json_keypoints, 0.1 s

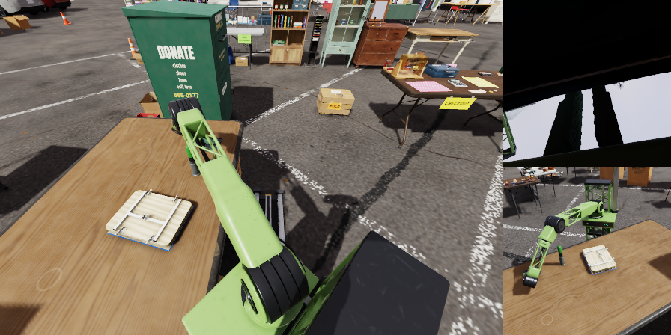R 892 -386 11, -77 -50 -41, 54 -84 0, 13. Base. Camera -2 138 790, 51 -49 -71, -70 -72 0
{"arm": {"points": [983.9, -326.0, 60.1, 882.9, -371.7, 11.4, 901.0, -399.6, 11.4]}, "base": [0.0, 0.0, 0.000]}

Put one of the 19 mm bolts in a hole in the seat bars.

{"arm": {"points": [984.0, -325.9, 58.4, 883.0, -371.6, 9.5, 901.2, -399.5, 9.5]}}
